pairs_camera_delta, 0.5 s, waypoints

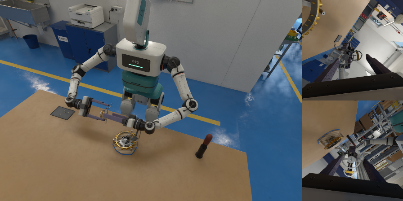R -297 77 1030, 95 26 -18, 27 -96 1, 86. L -253 93 987, -95 -27 19, -17 -7 -98, 108. Base. Camera 954, 7 -73 -68

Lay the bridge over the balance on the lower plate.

R: position x=+0 y=+0 z=+0 rotation rx=+0.0 ry=+0.0 rz=+0.0 grip=-6 | L: position x=-33 y=-8 z=+7 rotation rx=+0.0 ry=-0.4 rz=-0.3 | base forward=+0 left=+0 turn_left=+0.0
